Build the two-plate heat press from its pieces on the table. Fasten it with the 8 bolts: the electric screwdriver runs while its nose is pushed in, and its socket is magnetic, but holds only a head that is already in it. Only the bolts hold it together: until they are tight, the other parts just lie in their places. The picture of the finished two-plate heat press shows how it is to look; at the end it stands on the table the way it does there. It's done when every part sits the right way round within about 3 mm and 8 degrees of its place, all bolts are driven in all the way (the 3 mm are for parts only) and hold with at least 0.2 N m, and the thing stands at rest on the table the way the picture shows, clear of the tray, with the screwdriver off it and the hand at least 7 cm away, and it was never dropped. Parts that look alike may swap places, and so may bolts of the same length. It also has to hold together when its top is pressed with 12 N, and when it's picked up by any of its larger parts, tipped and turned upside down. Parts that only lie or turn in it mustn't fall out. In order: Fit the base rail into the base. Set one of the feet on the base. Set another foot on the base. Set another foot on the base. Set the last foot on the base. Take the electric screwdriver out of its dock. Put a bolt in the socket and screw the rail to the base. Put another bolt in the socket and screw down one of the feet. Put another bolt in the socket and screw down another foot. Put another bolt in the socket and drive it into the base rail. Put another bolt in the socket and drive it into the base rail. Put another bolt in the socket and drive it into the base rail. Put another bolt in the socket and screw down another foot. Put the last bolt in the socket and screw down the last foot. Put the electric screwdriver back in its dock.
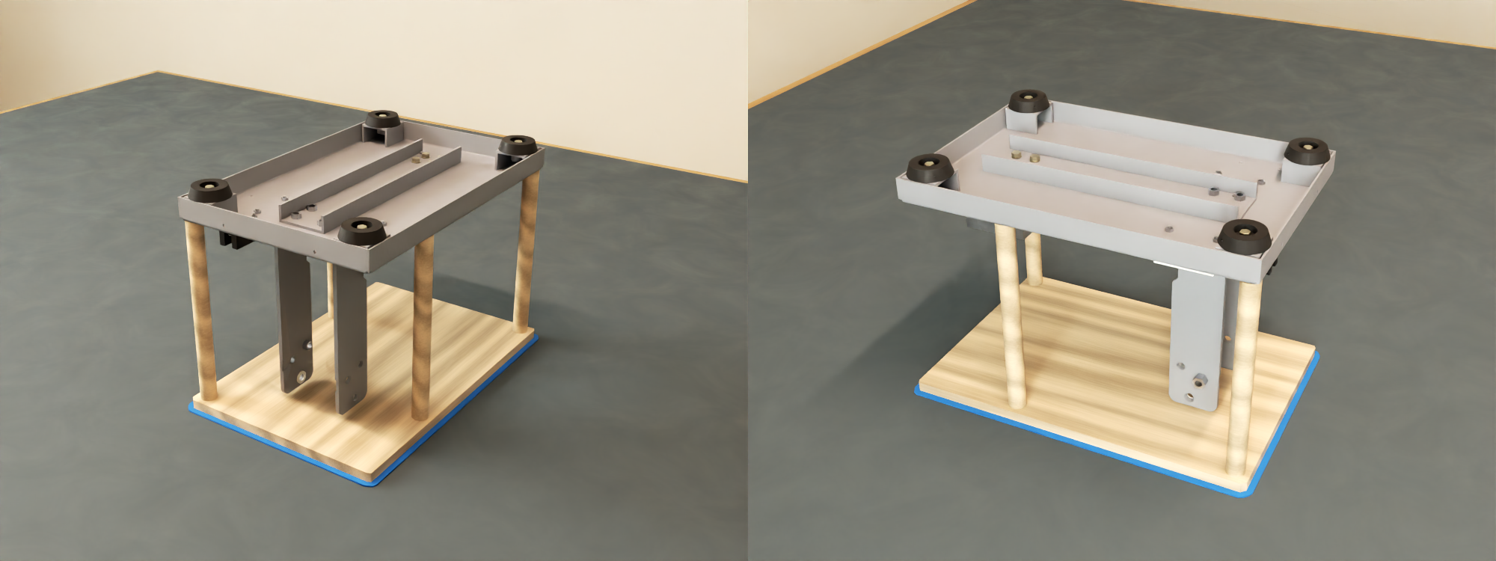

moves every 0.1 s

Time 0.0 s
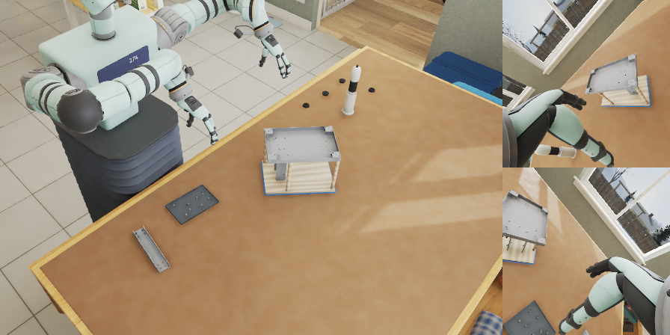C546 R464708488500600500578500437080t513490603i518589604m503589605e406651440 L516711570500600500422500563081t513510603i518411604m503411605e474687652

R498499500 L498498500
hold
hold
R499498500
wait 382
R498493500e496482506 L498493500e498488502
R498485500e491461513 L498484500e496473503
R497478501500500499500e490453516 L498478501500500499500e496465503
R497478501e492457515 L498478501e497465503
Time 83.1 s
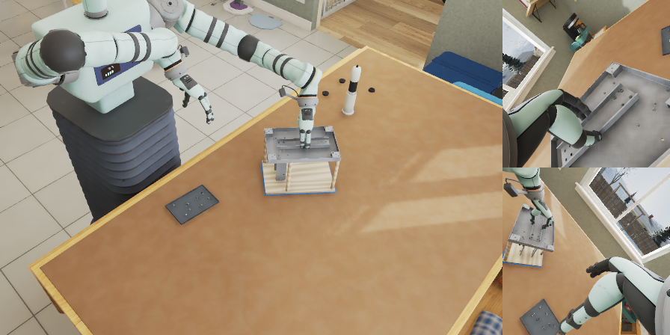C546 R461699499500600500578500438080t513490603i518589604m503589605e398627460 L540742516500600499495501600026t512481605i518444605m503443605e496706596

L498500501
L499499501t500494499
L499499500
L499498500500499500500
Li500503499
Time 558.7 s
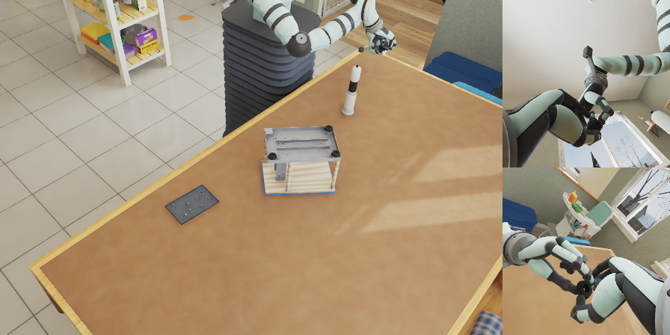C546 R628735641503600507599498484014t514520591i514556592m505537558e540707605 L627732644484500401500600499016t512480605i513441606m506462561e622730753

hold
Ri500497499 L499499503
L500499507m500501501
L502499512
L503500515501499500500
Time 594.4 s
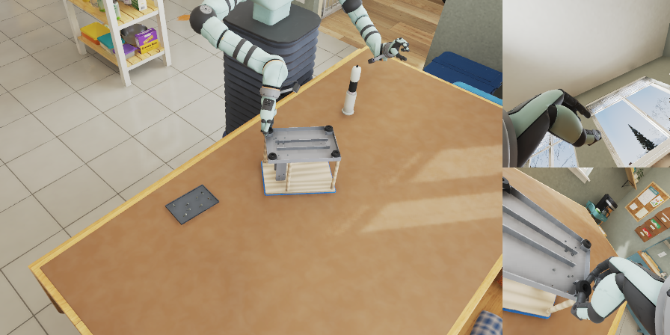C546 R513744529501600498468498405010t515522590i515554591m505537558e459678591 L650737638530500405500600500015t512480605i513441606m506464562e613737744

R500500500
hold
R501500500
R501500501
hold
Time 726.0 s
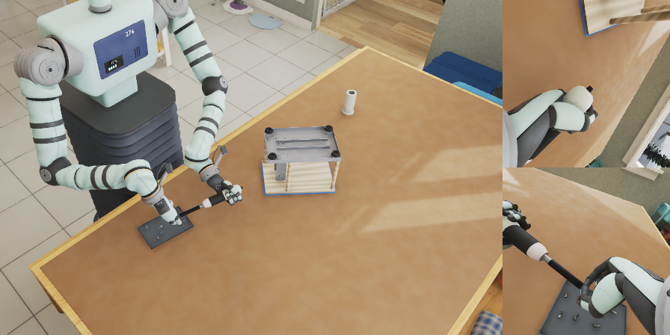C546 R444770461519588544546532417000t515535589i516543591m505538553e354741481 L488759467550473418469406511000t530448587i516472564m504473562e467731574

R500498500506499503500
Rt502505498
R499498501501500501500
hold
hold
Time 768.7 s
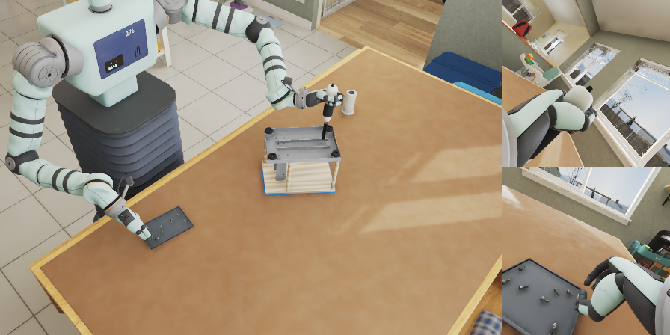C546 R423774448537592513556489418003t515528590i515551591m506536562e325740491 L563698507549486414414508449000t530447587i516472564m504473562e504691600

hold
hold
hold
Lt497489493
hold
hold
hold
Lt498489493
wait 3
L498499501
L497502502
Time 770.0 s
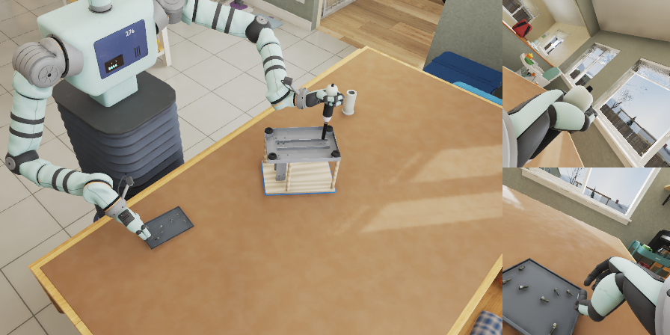C546 R423774448537592513556489418003t515528590i515551591m506536562e325740491 L563699507549486414414508449000t530447587i516472564m505473562e504691600

L497503502
L497503502m500488484
L498503501
L499502500
L499501501t499489493
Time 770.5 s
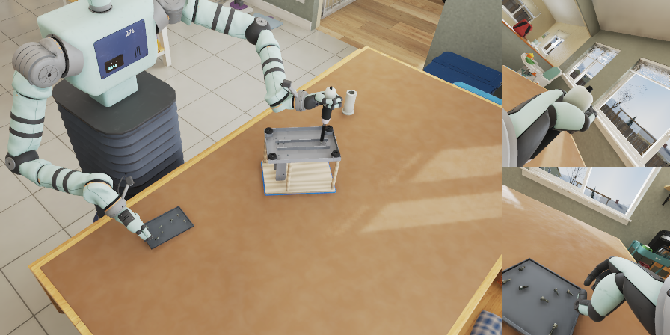C546 R423774448537592513556489418003t515528590i515551591m506536562e325740491 L562701507549486414414508449000t530447587i516472564m505473562e503693600

L499499503
L498498503
L497498502
L497498500
L497497498m500487485
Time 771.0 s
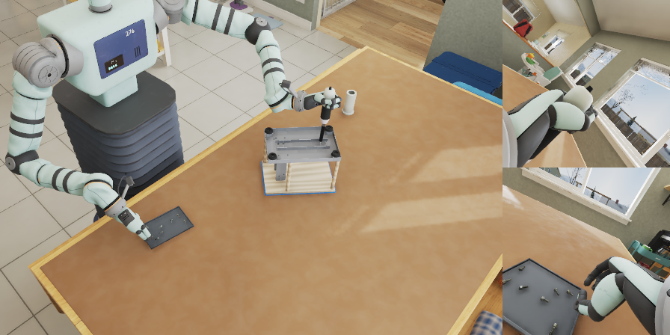C546 R423774448537592513556489418003t515528590i515551591m506536562e325740491 L562702508549486414414508449000t530448587i516472564m505473562e503693601

L499497498
L501498499
L501498501
L500498503t498489493
L499498503
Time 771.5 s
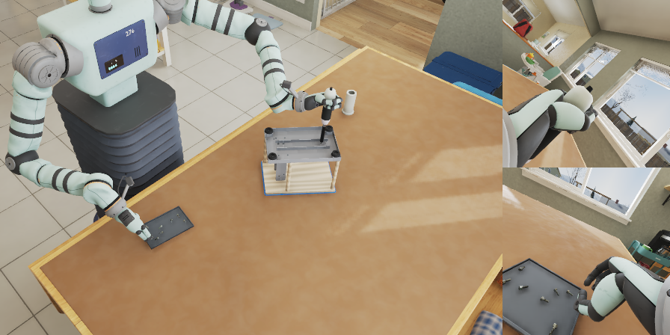C546 R423774448537592513556489418003t515528590i515551591m506536562e325740491 L562702508549486414414508449000t530448587i516472564m505473562e503693601

L497498503
L496498501
L496497499
L498497497
L500498497e501498494
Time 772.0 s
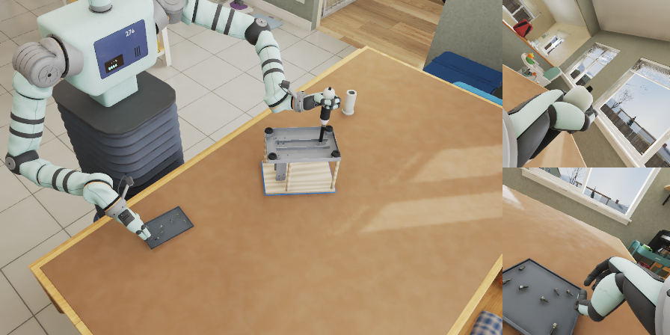C546 R423774448537592513556489418003t515528590i515551591m506536562e325740491 L561702507549486414414508449000t530448587i516472564m505473562e503693601

L502498500
L502498503
L500498505
L497499505
L496499502
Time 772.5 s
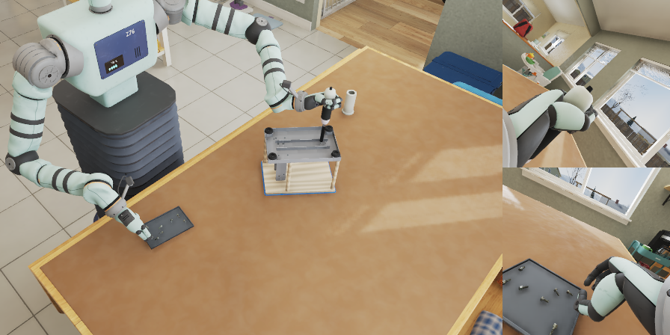C546 R423774448537592513556489418003t515528590i515551591m506536562e325740491 L562702508549486414414507449000t530448587i516472564m505473562e504693601

L496498499i502490477
L498498498
L500498498
L501498499t497489493
L501497501
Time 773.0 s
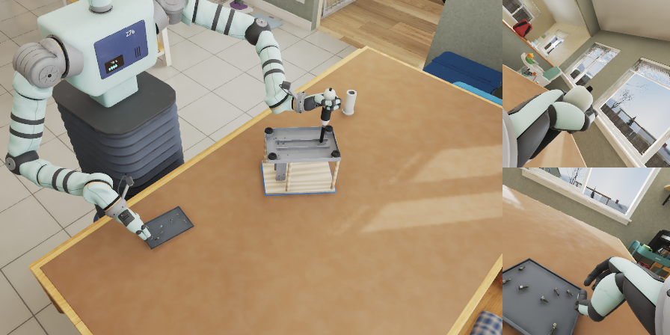C546 R423774448537592513556489418003t515528590i515551591m506536562e325740491 L562702507549486414414508449000t530448587i517472564m505473562e503693600

L500497503
L498498504
L497498503
L497498500i501490477
Lt498489493
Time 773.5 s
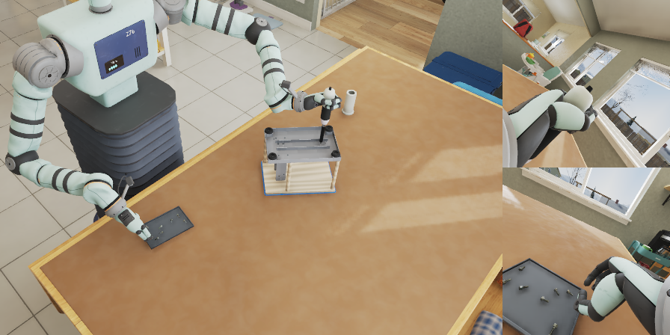C546 R423774448537592513556489418003t515528590i515551591m506536562e325740491 L562702508549486414414508449000t530448587i517472564m505473562e503693601

L499498499
hold
L499498500
hold
L499498501
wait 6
L499499501
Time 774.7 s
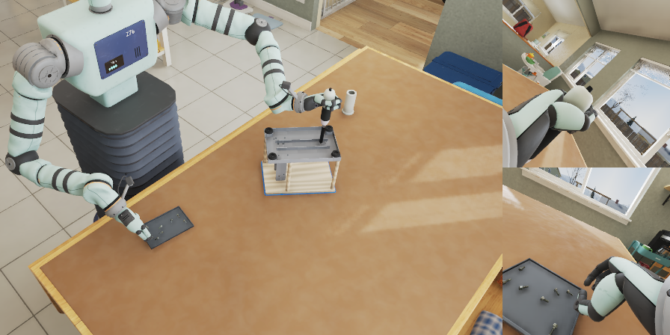C546 R423774448537592513556489418003t515528590i515551591m506536562e325740491 L562703508549486414414508449000t530448587i516472564m505473562e503693601

L499501501
L499502500
L499504500
L499505501m500487486
hold
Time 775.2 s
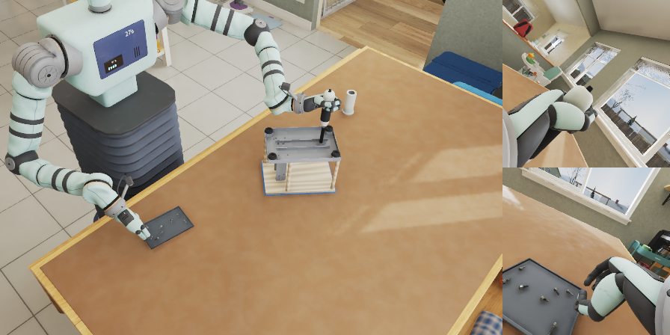C546 R423774448537592513556488418003t515528590i515551591m506536562e326740491 L562704508549487414414508449000t530448587i516472564m505473562e503694600

hold
hold
Lt499489493
L499502501e495515500
L499503501m500487485
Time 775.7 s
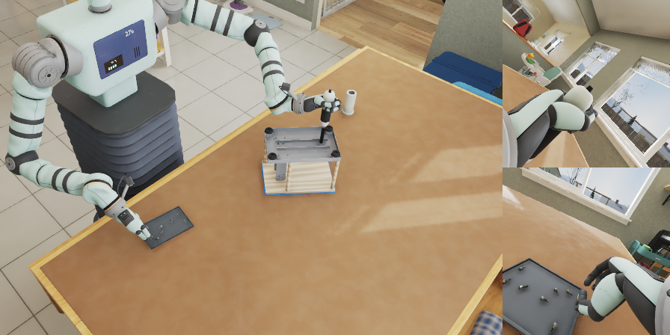C546 R423774448537592513556489418003t515528590i515551591m506536562e326740491 L562704507549487414414508450000t531448587i516472564m505473562e502696600

hold
hold
L499503501
L499504501
hold
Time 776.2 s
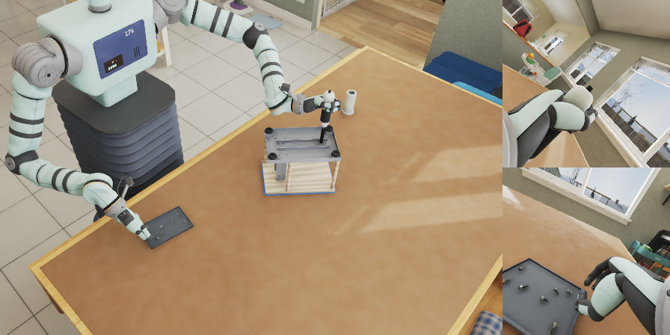C546 R423774448537592513556489418003t515528590i515551591m506536562e326740491 L562705507549487414414508449000t531448587i516472564m505473562e502697601

hold
L500504501
Lt498489493
hold
hold
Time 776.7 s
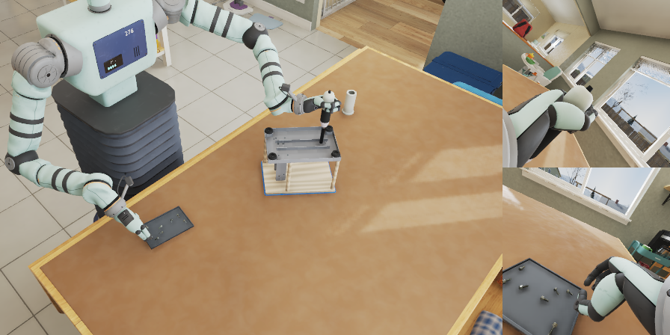C546 R423774448537592513556488418003t515528590i515551591m506536562e326740491 L562705507549488414414508450000t531448587i516471564m505473562e502697600

hold
Lt497489492
hold
Lm500488484
hold
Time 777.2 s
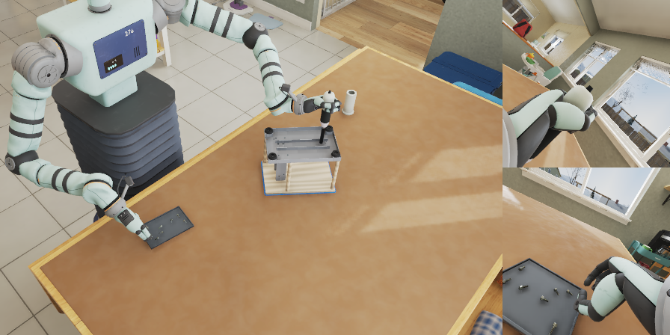C546 R423774448537592513556488418003t515528590i515551591m506536562e326740491 L562705507549488414414508450000t530447586i516472564m505473562e502697600

Lt498489494
L499504502
hold
hold
hold
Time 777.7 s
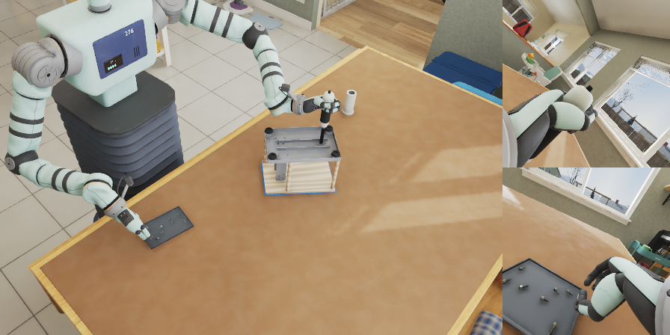C546 R423774448537592513556488418003t515528590i515551591m506536562e326740491 L562705507549488414414508450000t530447587i516471564m505473562e502697601

L500503501i500490477
hold
L500504501
hold
hold
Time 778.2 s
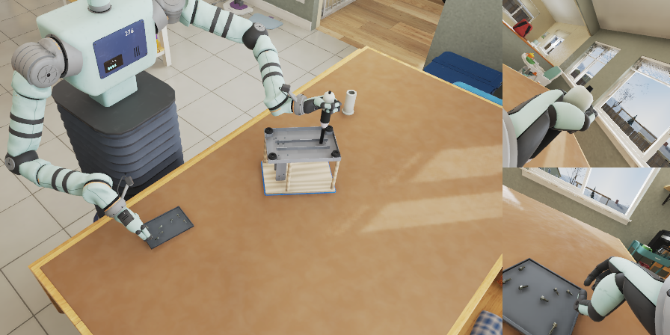C546 R423774448537592513556488418003t515528590i515551591m506536562e326740491 L562705507549488414414508450000t530448588i516471564m505473562e502698600

Li501490477
hold
hold
hold
Lt498488492
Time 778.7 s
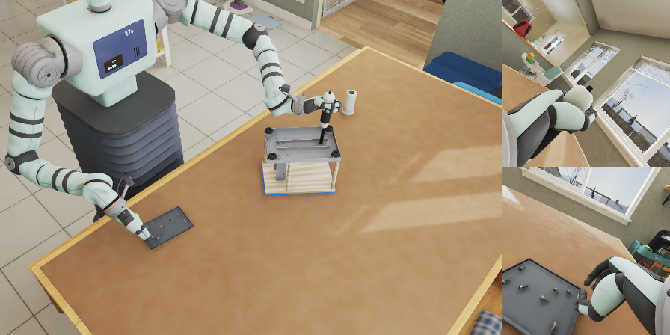C546 R423774448537592513556488418003t515528590i515551591m506536562e326740491 L562705507549488414414508450000t530448588i516471564m505473562e502698600

hold
hold
hold
Li502490477
L499504502
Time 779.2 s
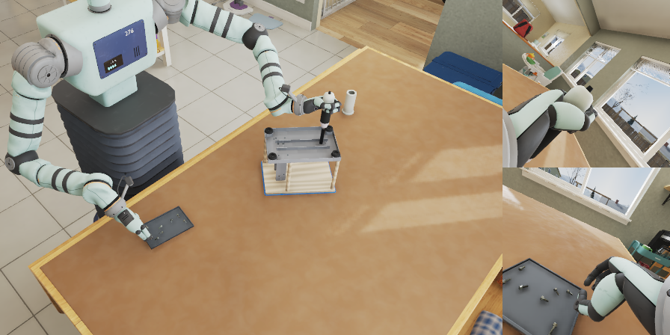C546 R423774448537592513556488418003t515528590i515551591m506536562e326740491 L562705507550488414414508449000t530447587i516471564m505473562e502698600

hold
hold
L500504501
Lt498488492
hold
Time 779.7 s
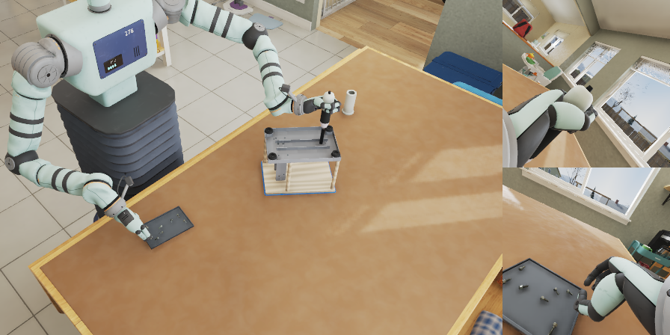C546 R423774448537592513556488418003t515528590i515551591m506536562e326740491 L562705507549488414414508450000t531447587i517471564m505473562e502698600

hold
Li501490477
Lm500487485
hold
Lt497488491
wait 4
Lt498489493
hold
hold
Li500490477
hold
Lt498489493
hold
hold
hold
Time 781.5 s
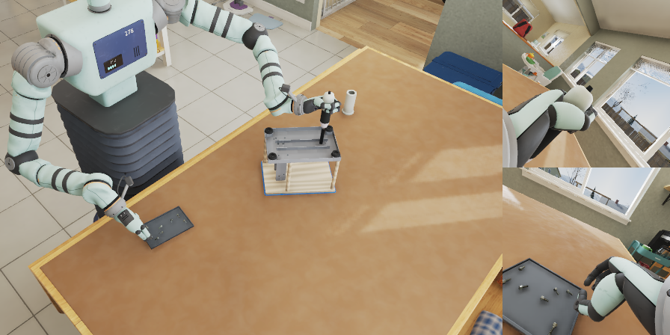C546 R423774448537592513556488418003t515528590i515551591m506536562e326740491 L562705507549488414414508450000t530447586i516471564m505473562e502698600

Lt497489493i501490477
hold
hold
hold
hold
hold
hold
Lt498489493
hold
hold
Li502490477
hold
hold
hold
hold
hold
Lt498489493
hold
hold
Li501490477
hold
hold
hold
hold
hold
hold
hold
Lm499488484
hold
hold
hold
hold
hold
hold
hold
Li500490477m500487485
hold
hold
hold
hold
Li501490477
Lm501487485
hold
hold
hold
hold
hold
hold
Li502490477
Lm500488485
hold
hold
Lt498489493m499488485
hold
hold
Li501490477
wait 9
Lm500488485
hold
hold
hold
hold
Li500490477
hold
Lm501488484
hold
hold
Li501490477
hold
L500505502
Lm500487485
hold
hold
hold
Lm499488485
L500504501
hold
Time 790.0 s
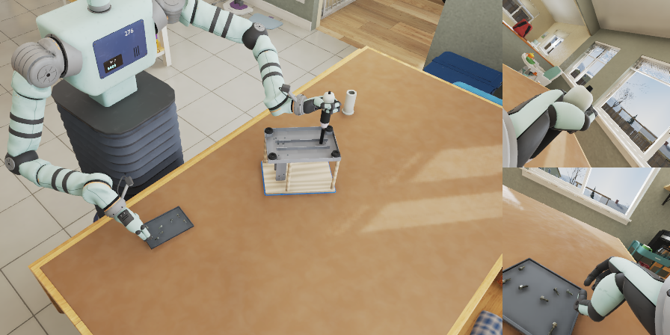C546 R423774448537592513556488418003t515528590i515551591m506536562e326740491 L562705507549488414414508450000t531447587i516471564m504473562e502698600

hold
hold
hold
Li502490477
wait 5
R501500501 Li501490477
R503504502 L499501502
R507509502500501500500 L499498502m500487485
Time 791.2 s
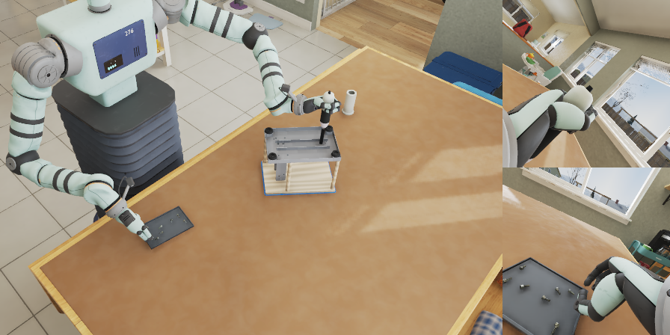C546 R424775448537592513556488418003t515528590i515551591m506536562e326741491 L562705507549488414414508450000t531447587i516471564m504473562e502698600

R509512503 L500492502t497489493
R509512504500501501500 L499487501
R505510503 L495478499498500500500
R500506502 L488473496498500502500m501487485
R498503501 L476478489496501506500e502492494
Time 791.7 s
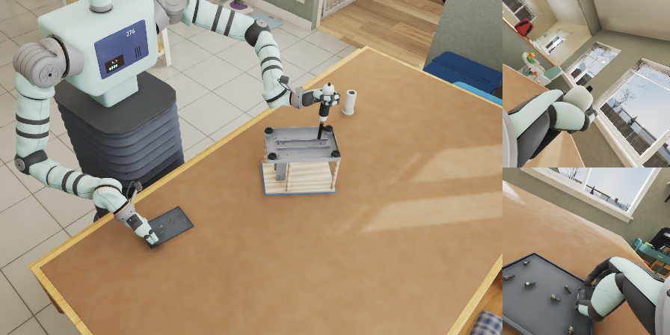C546 R427781449537592512555489417003t515528590i515551591m506536562e330743493 L559696506550486414414504449000t530447587i516471564m505473562e503695601

L465488481494502509500
R499499500 L459494476493503511500
L457497475493503512500e497504479
L456498475493503512500
L456498476493503512500
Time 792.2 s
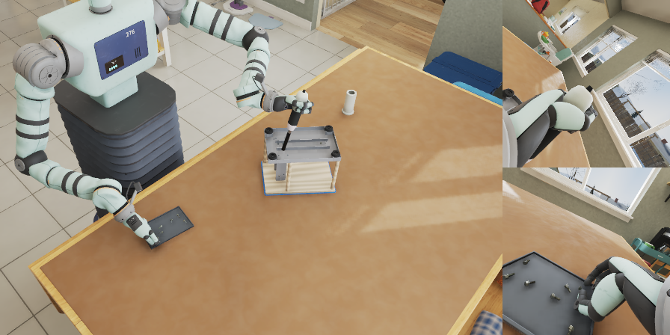C546 R427782449537592512555489417003t515528590i515551591m506536562e330743493 L536695493548485414413479455000t530447587i516471564m505473562e501696592

L457497476493503512500t498489493e491504474
L456498475493503513500
L456498475493503513500
L456499476493504512500m500487485e487505471
L457500476493504512500
